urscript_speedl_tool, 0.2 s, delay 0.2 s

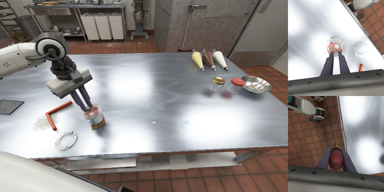R 447 234 103, -1 100 0, 29 0 96, 36. L -253 378 310, 1 100 0, -52 0 -86, 17. Base. Head 18 45. Camera 497, 0 71 71, 100 0 0

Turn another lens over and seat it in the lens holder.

speedl(in_tool([0.000, 0.000, 0.000, 0.00, 0.00, 0.00]), a=5) # right
rq_move(204) # right
speedl(in_tool([0.004, 0.000, 0.011, 0.00, 0.02, 0.00]), a=5) # left
rq_move(225) # left
set_base([0.000, 0.000, 0.00])
set_head([0.00, 0.00])
